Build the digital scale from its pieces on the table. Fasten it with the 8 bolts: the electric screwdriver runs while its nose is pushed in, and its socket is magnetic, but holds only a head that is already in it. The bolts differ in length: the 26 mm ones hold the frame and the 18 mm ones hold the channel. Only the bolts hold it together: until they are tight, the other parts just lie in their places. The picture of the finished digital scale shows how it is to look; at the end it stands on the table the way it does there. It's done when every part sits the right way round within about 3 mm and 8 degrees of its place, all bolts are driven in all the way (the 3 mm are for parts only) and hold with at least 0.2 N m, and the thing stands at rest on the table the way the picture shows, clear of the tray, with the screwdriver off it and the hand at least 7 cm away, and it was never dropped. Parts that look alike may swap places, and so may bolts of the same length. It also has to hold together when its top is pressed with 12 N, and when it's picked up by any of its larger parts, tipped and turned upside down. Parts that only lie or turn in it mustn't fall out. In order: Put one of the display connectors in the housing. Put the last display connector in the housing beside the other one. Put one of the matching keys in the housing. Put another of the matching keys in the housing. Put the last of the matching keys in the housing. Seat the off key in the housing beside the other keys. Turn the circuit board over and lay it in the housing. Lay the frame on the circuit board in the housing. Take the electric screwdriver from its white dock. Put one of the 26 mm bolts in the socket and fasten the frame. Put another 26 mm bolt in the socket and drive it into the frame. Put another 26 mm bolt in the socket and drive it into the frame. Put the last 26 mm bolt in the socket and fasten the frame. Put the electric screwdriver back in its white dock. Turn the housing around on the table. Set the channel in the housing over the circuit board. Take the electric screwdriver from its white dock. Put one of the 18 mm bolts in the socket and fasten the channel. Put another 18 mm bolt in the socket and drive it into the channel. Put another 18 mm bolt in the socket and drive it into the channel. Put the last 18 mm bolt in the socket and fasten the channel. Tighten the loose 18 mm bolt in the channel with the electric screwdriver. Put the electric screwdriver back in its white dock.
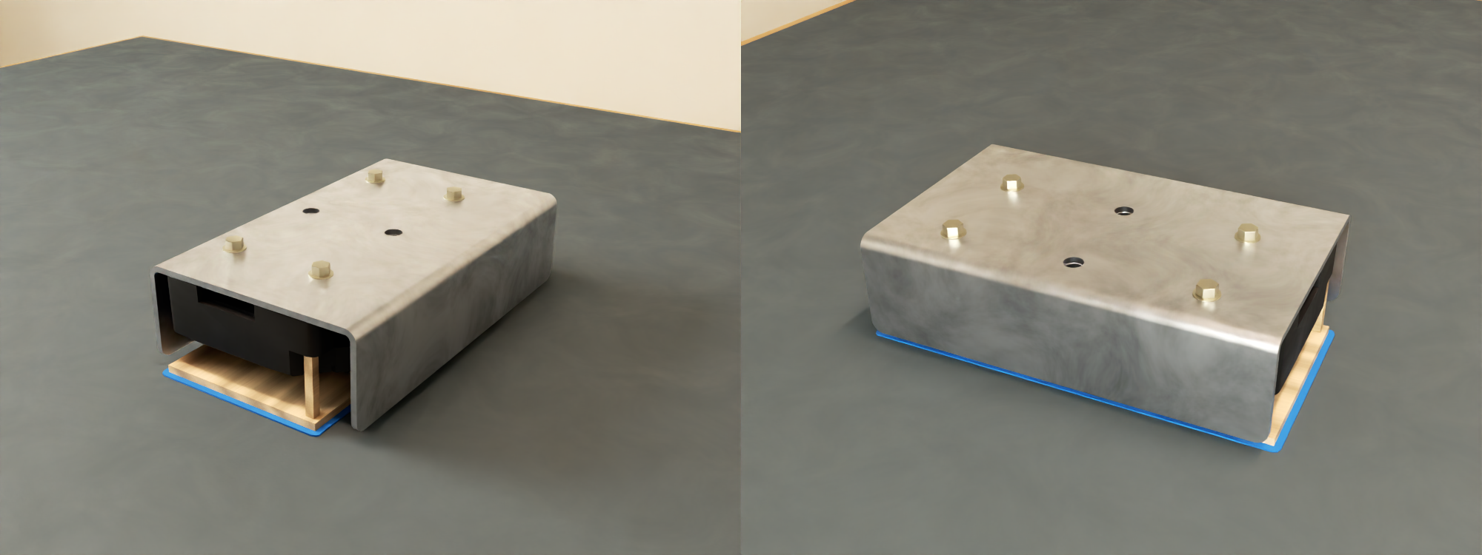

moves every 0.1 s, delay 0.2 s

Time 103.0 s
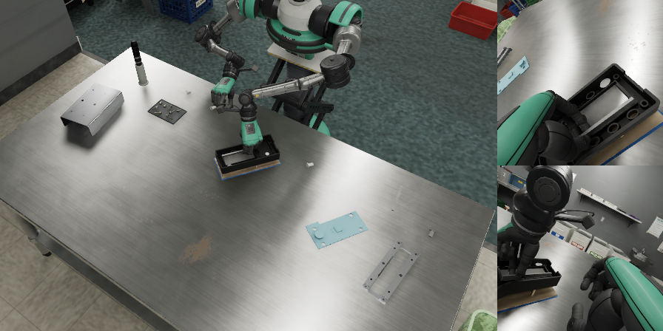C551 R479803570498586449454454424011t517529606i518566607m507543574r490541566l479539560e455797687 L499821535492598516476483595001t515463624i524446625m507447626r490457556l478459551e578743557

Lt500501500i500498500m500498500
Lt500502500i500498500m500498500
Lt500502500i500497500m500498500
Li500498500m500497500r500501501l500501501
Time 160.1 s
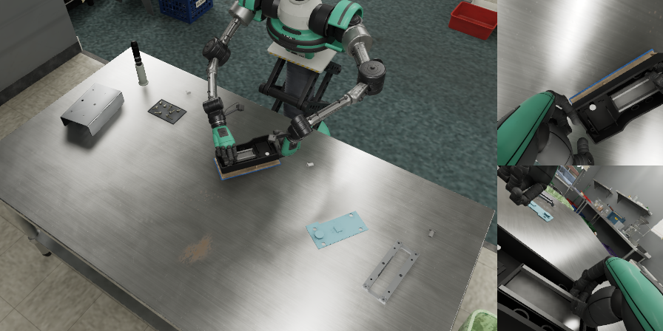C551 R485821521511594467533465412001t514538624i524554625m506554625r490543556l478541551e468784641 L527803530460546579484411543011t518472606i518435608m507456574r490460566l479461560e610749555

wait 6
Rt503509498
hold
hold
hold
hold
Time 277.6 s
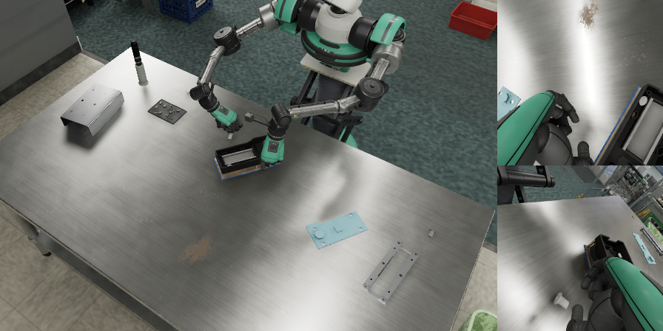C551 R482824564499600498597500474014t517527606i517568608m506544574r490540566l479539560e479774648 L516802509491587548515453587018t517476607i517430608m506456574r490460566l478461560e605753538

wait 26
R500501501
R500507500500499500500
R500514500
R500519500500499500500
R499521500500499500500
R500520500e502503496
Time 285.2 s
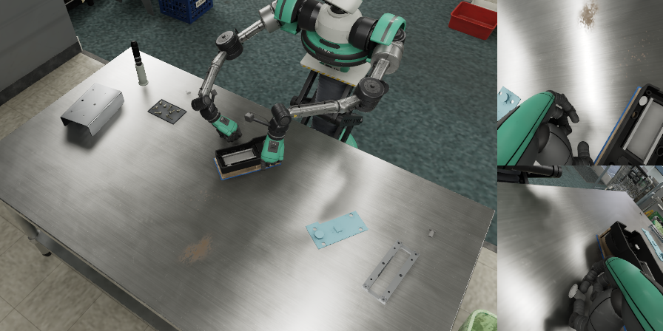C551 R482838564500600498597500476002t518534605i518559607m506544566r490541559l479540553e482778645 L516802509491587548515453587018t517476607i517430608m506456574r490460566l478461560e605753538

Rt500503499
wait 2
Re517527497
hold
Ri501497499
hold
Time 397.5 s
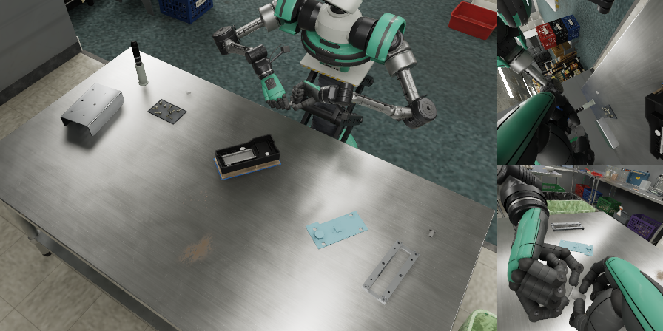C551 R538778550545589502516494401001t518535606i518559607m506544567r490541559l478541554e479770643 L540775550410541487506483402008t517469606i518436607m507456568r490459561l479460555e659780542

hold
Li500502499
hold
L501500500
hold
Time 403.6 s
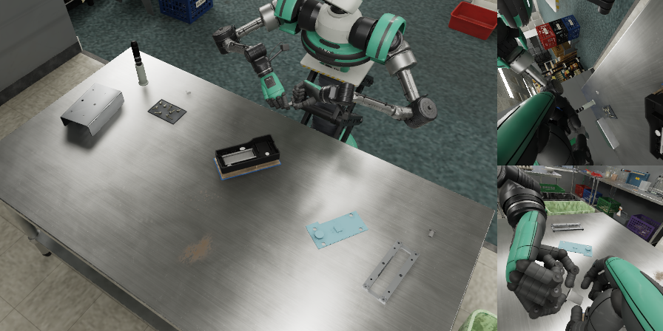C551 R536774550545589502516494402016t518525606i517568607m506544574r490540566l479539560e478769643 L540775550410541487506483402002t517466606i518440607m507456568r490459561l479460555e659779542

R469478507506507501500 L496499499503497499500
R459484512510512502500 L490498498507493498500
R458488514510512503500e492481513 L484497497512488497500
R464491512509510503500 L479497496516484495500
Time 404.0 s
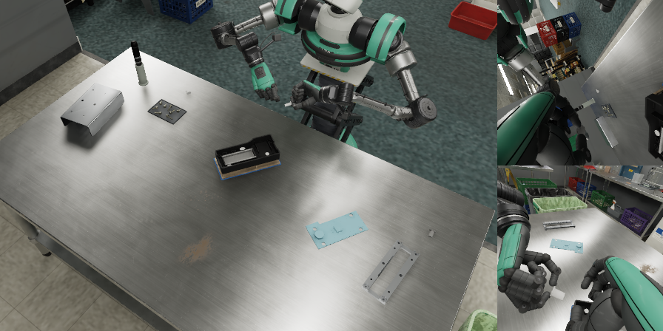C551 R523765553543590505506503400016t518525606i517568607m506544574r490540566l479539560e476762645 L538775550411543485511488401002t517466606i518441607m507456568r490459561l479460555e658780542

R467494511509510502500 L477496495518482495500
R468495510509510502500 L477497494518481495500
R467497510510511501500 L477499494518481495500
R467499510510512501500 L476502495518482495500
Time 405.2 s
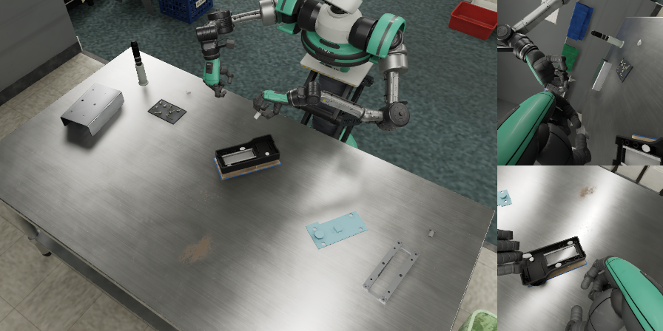C551 R480771565551583522457548423016t518525606i517568607m506544574r490540566l479539560e473754651 L508782541445580476580542456002t517466605i518441607m507456568r490459560l479460555e631783541

R480530501509512495500e501503497 L478526493518481495500
R482532500508511495500 L478528494517481495500
R484532500508511495500 L477530494517481494500
R486532500508511495500 L476531494518481494500
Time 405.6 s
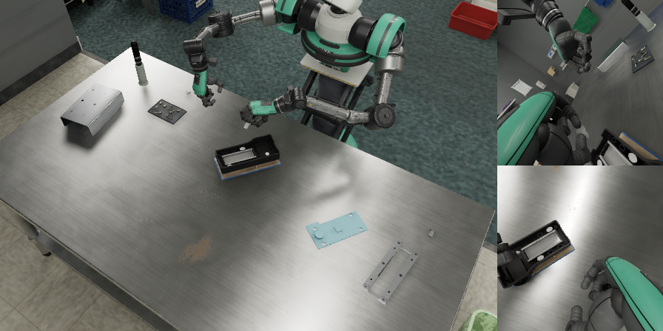C551 R471784566562575523448561440016t518525606i517568607m506544574r490540566l479539560e474756649 L499793538457589485590542492001t517465605i518441607m507456568r490459560l479460555e621788546

R486529500507510496500 L478533494517482495500
R487527500506509496500 L480534494515484496500t500499500
R490521500504508497500 L486531496510489497500
R494514500503505498500 L494525498504495499500
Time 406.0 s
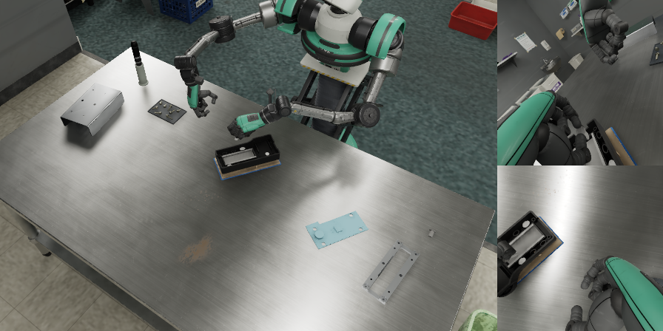C551 R465797566571568521445571456016t518525606i517568607m506544574r490540566l479539560e475759645 L489808536466594500591533526001t517465605i518441607m507457568r490459560l479460555e609791553

R497507501 L499515500501498500500
R500502500501501500500 L501506500t500499500
hold
hold
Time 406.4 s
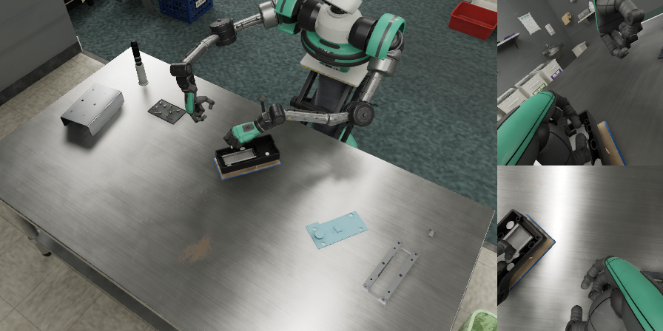C551 R463801566573565520445574461016t518525606i517568607m506544574r490540566l479539560e476760643 L488815536467594502590531531001t517465606i518441607m507457568r490459560l479460555e608793555

hold
Lt500499500
hold
hold
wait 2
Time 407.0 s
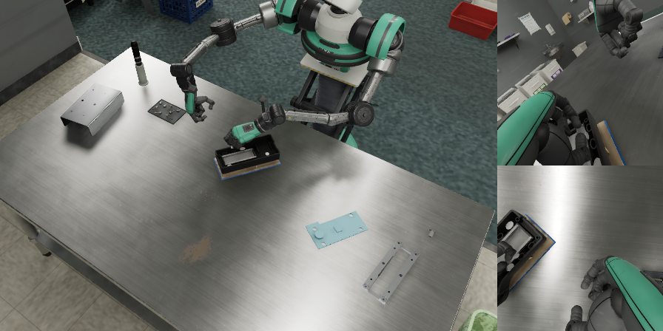C551 R463801566573565520444574461016t518525606i517568607m506544574r490540566l479539560e476760643 L488815536467594502590531531001t517464606i518441607m507457568r490459560l479460555e608793555

hold
hold
L500499500
hold
hold
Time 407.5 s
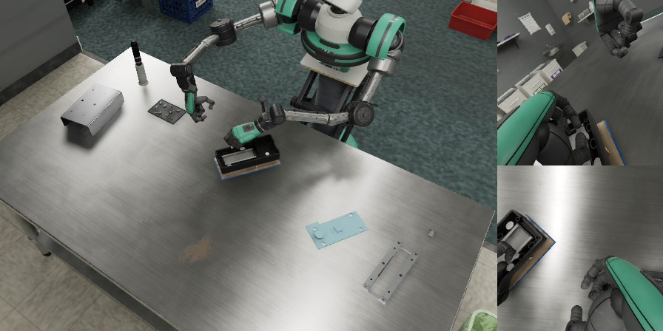C551 R463801566573565520444574461016t518525606i517568607m506544574r490540566l479539560e476760643 L488815536467594502590531531000t518464606i518441607m507457568r490459560l479460555e608793555

Li500501500
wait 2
Li500501500
Lt500499500
hold
Li500501499
Lt500499499
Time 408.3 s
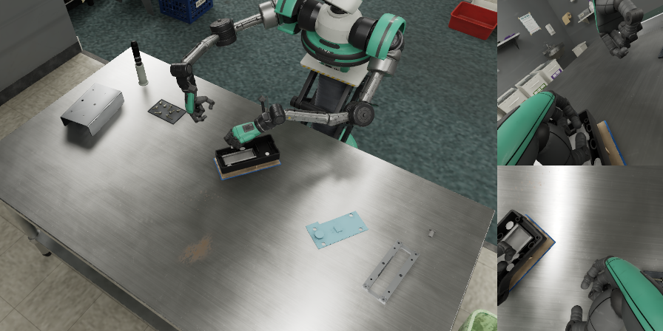C551 R463801566573565520444574461016t518525606i517568607m506544574r490540566l479539560e476760643 L488815536467594502590531531000t518464606i518442608m507457568r490459560l479460555e608793555

hold
hold
hold
hold
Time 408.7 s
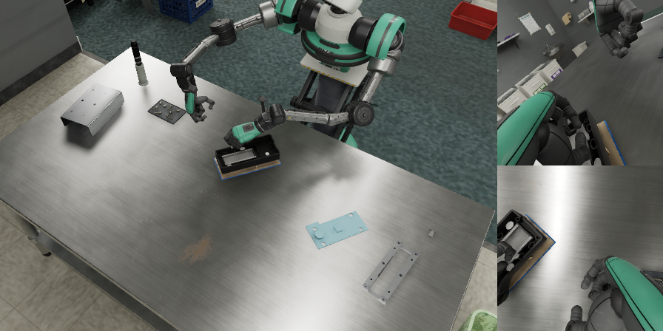C551 R463801566573565520444574461016t518525606i517568607m506544574r490540566l479539560e476760643 L488815536467594502590531531000t518463606i518442607m507457568r490459560l479460555e608793555

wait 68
L501502500500502502500
L501504499500504505500
L501506498500504506500
L501506499500504506500
L501507499500503504500
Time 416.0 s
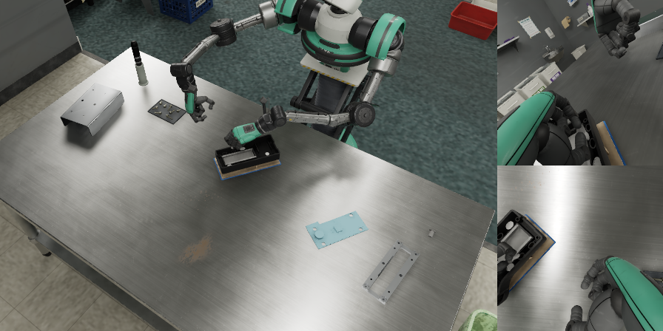C551 R463801566573565520444574461016t518525606i517568607m506544574r490540566l479539560e476760643 L488816536463593503589535528000t517463606i518442607m507457568r490459560l479460555e610794555

L501507500
L500504500
L500501500
hold
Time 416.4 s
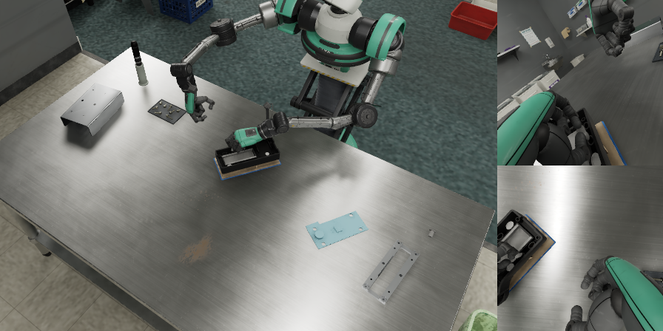C551 R463801566573565520444574461016t518525606i517568607m506544574r490540566l479539560e476760643 L488819535459591504589539525000t517463606i518442607m507457568r490459560l479460555e611795556

hold
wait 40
L500500500500500498500
L498500500502501493500
L497499500503502490500
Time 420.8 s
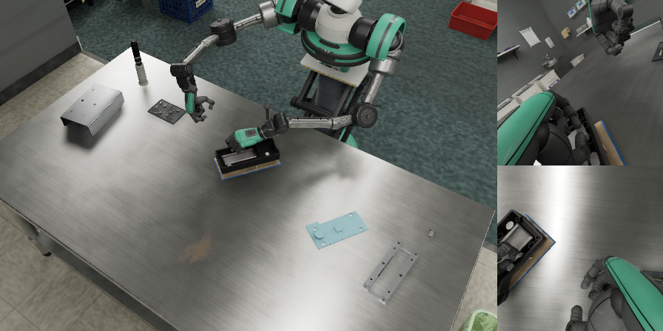C551 R463801566573565520444574461016t518525606i517568607m506544574r490540566l479539560e476760643 L488819535460592504589538525000t517463606i518442607m507457568r490459560l479460555e611795556

L499500501501501493500
L500501501
L501501501500500500500
L501501500
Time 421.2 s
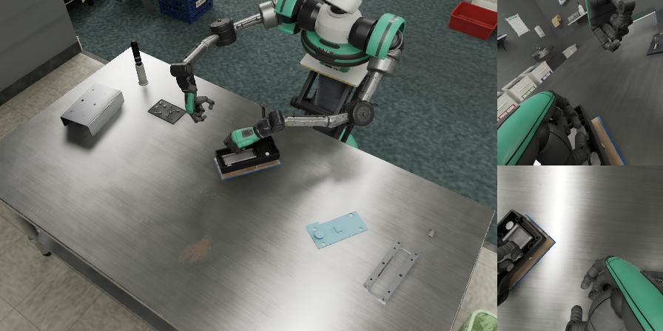C551 R463801566573565520444574461016t518525606i517568607m506544574r490540566l479539560e476760643 L487820536469595507593529524000t517463606i518442607m507457568r490459560l479460555e607792555

L502501500
hold
L502500500500500499500
L501499500501500497500
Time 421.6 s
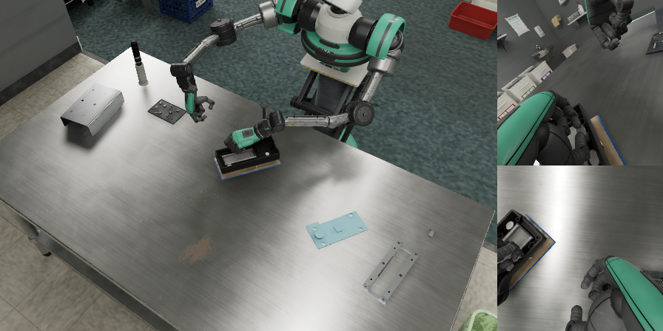C551 R463801566573565520444574461016t518525606i517568607m506544574r490540566l479539560e476760643 L488820536469595507593529524000t517463605i518442607m507457568r490459560l479460555e607792555

L499499500502500494500
L498500500503500492500
L497500499503500491500
L497500499502500491500
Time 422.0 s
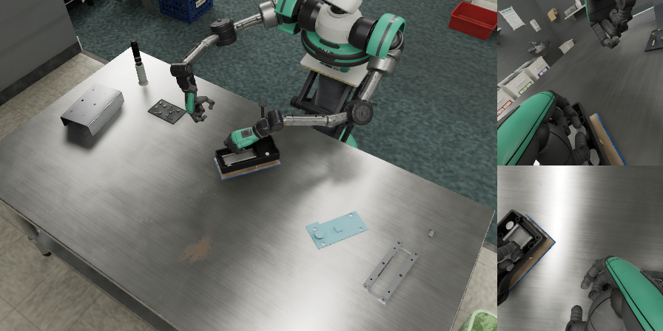C551 R463801566573565520444574461016t518525606i517568607m506544574r490540566l479539560e476760643 L488821536476597510595521525000t517463605i518442607m507456568r490459560l479460555e604789554

L497500499502500492500
L498501499502500493500
L498502499502500494500
L498503499502500495500
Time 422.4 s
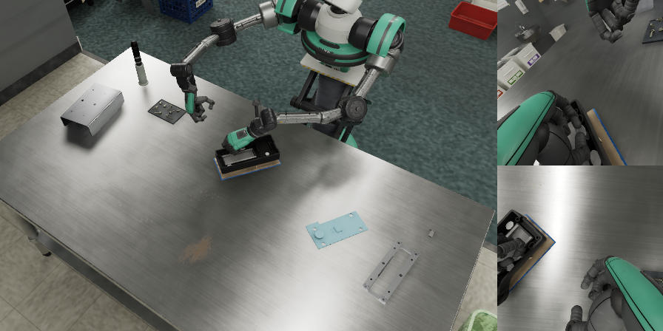C551 R463801566573566520444574461016t518525606i517568607m506544574r490540566l479539560e476760643 L487821535488598514596508525000t517463605i518442607m507457568r490459560l479460555e598784554

L499503500
L500503500
L501504500i500501500
L501503500
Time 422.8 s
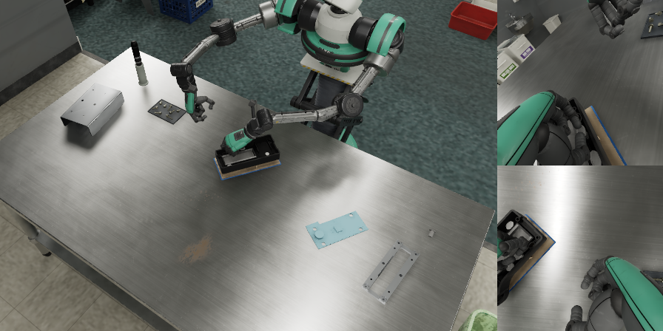C551 R463801566573566520444574461016t518525606i517568607m506544574r490540566l479539560e476760643 L487823535493599516597503525000t517464605i518442607m507457568r490459560l479460555e595782555

L500501500
hold
L499500500
hold
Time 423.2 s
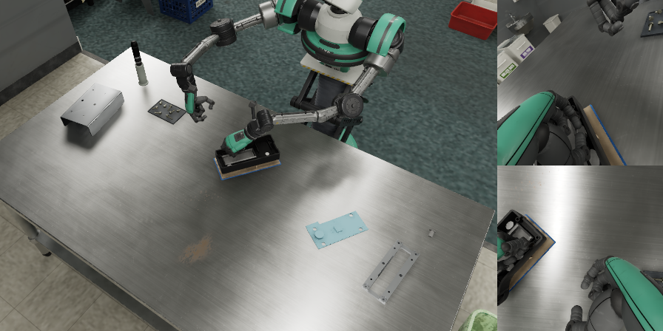C551 R463801566573565520444574461016t518525606i517568607m506544574r490540566l479539560e476760643 L487824535493599515597503525000t517464605i518442607m507457568r490459560l479460555e595782555

L500501500
L500502500
L500504500
L500504500
hold
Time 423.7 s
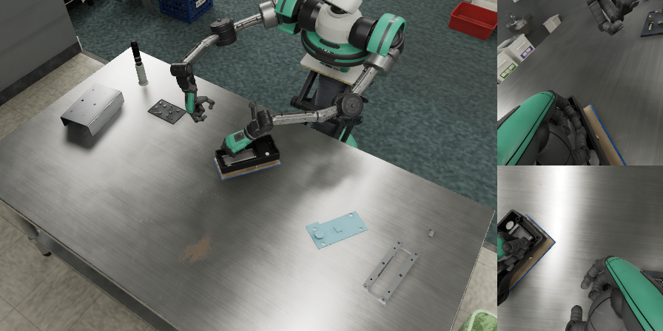C551 R463801566573566520444574461016t518525606i517568607m506544574r490540566l479539560e476760643 L487824535493599515597503525000t517464605i518443607m507457568r490459560l479460555e595782556

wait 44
Lr500500501
Lt500501500i500499500m500500502l500501501
Lt500506501i499494500m500501503r500500502l500501503
Lt500508502i499490501m500500505l500502503
Lt500508501i499490501m500499504r500500502
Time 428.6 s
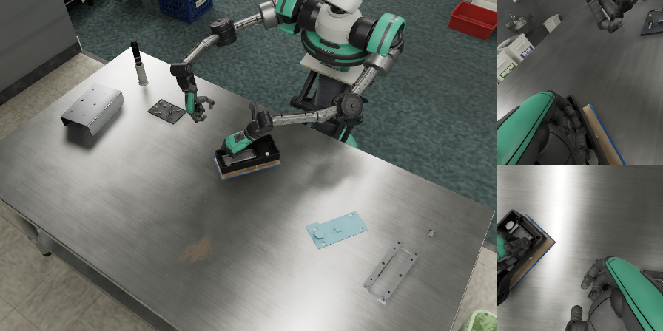C551 R463801566573566520444574461016t518525606i517568607m506544574r490540566l479539560e476760643 L487825535493599515597503525000t518464605i519442607m507457569r490459561l479460556e595782556

Lt499510503i498489502m500500502r500500502l500500502
Lt499506501i498490502m500500501
Lt500502500i498489502r500500502
Li498488503
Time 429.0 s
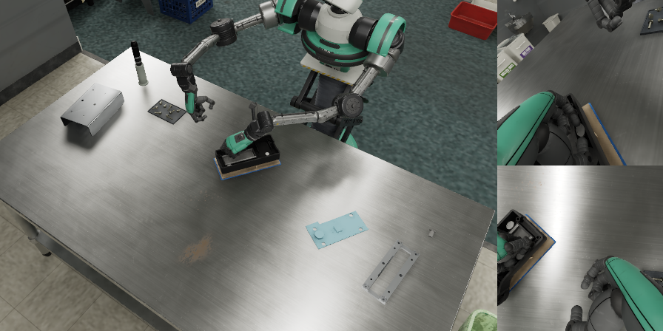C551 R463801566573566520444574461016t518525606i517568607m506544574r490540566l479539560e476760643 L487825535493599515597503525011t517474607i518438606m507457574r490459564l478461559e595783556

Li498488503
Li498488504
Li498488504
Lt500499500i498489504
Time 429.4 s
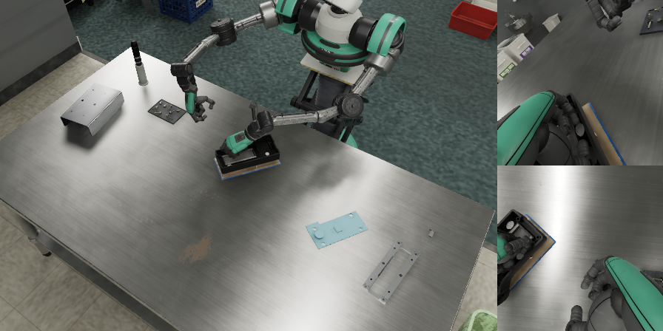C551 R463801566573566520444574461016t518525606i517568607m506544574r490540566l479539560e476760643 L487825535493599515597503525013t517474606i518435606m507457574r490459565l478461560e595783556

Li500501500
Li501507498
Li501507498
Li501504499
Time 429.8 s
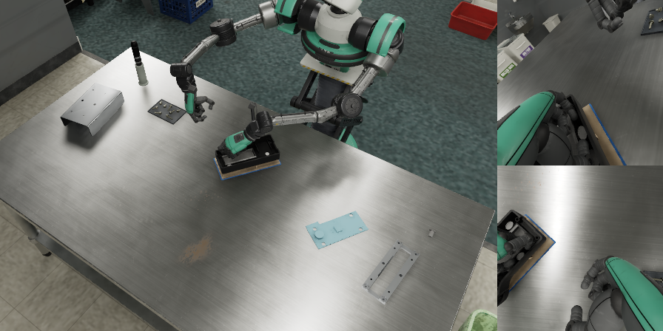C551 R463801566573565520444574461016t518525606i517568607m506544574r490540566l479539560e476760643 L487825535493599515597503525017t517474606i516426609m507457574r490459565l478461560e595782556

L500499501
L500495501i500501500
L500489500
L501482500
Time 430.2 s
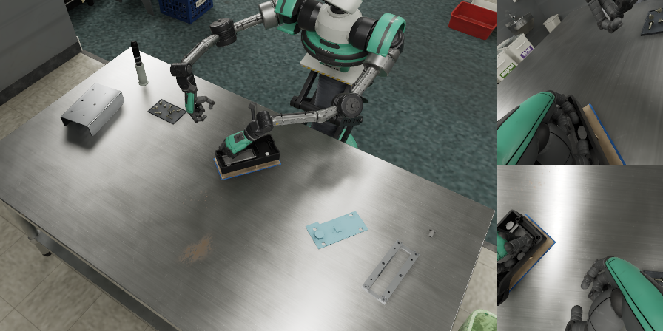C551 R463801566573565520444574461016t518525606i517568607m506544574r490540566l479539560e476760643 L487825535493599515597503525014t517473606i517432608m507457574r490459565l478461560e595782556

L501479500e501491494
L500480500
L500484500
L501492501
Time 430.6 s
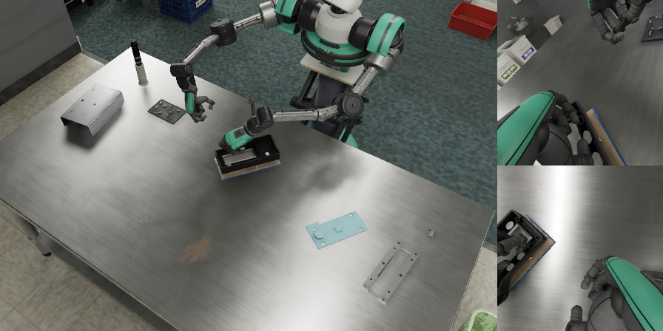C551 R463801566573565520444574461016t518525606i517568607m506544574r490540566l479539560e476760643 L487817535493599515597503526014t517473606i517432608m507457574r490459566l478461560e595779554

hold
hold
L500500500
hold
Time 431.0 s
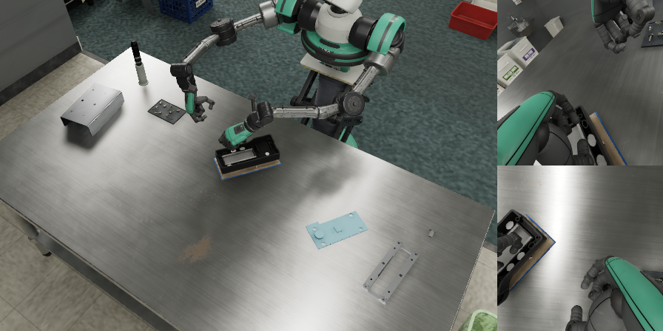C551 R463801566573565520444574461016t518525606i517568607m506544574r490540566l479539560e476760643 L487814535493599515597503526014t517473606i517432608m507457574r490459566l478461560e595779553

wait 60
R498500504500499502500 Lt500503500i500498500
R495502513501499506500
R491504524502498511500
R486506535503496516500
R484508541504496518500
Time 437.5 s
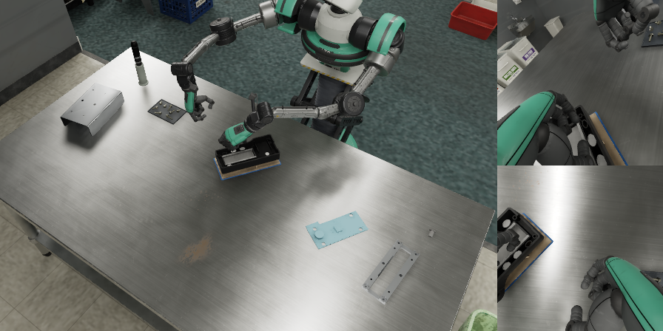C551 R461802569568570521440570461016t518525606i517568607m506544574r490540566l479539560e474760649 L487814535493599515597503525017t517476606i517431608m507457574r490459566l478461560e595779553

R484509544503496518500
R484509544502496518500
R483509544501497517500
R483510544499497516500
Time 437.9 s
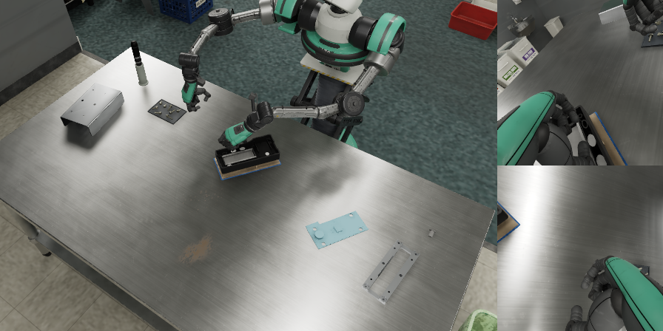C551 R453806588546585528426553460016t518525606i517568607m506544574r490540566l479539560e472759669 L487814535493599515597503525017t517476606i517430608m507457574r490459566l478461560e595779553

R483511544497498515500
R483512544496498514500t500502500i500499500
R483511544494499513500t499504499i500497499m500500498r500500498l500501498
R483510544492499511500t500501500i500500501m500499500r501500500l501500500
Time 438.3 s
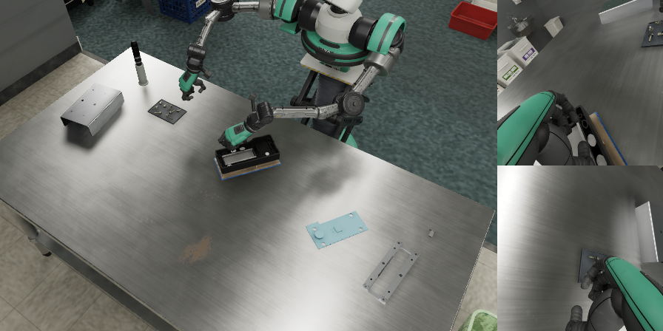C551 R444811607523594526417533455016t518525606i517568607m506544574r490540566l479539560e476752691 L487814535493599515597503525017t517476606i517430608m507457574r490459566l478461560e595779553

R483510544490499510500m500500501r500500501
R483511544490500509500i500501501r500500501l500500501e526473536
R484511544489500508500t500499500
R487513536491500507500
